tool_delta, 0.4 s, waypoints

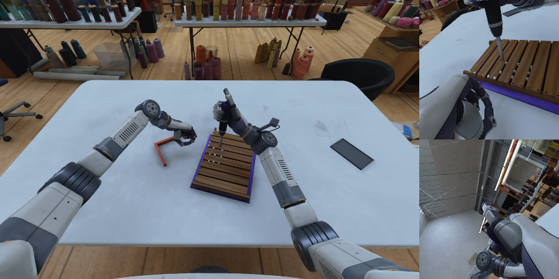R 3 384 459, -93 -32 -18, -12 -22 97, 0, tips 66 96 78, 21 38 79, 5 37 76, -11 35 72, -29 45 71. L -92 594 477, 18 94 -30, -86 0 -52, 0, tips 18 -41 106, 20 -52 107, 7 -45 62, -10 -43 56, -22 -42 51. Base. Head 0 49. Camera 649, 0 76 65, 100 0 0

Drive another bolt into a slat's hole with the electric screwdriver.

R502490502502494498500t498500502i500500496m500501493r500502493l500500499 L497502499499500504500t501495497i500505498m500500500r500500500l500500500 B500500500 E501500
